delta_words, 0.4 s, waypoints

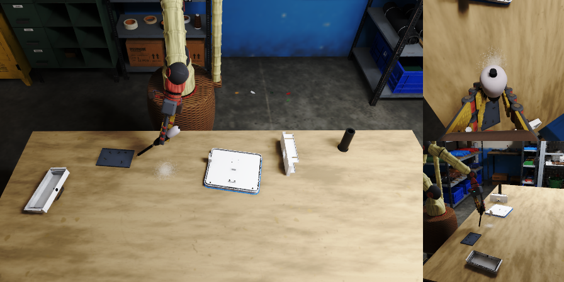R -195 997 898, -25 90 -35, -13 -39 -91, 29. Base. Camera 1893, 0 75 66, 100 0 0

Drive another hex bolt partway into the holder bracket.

R right 80 up 31 near 26 tipnear 12 cw 26 tipright 14 close 29 B500500500
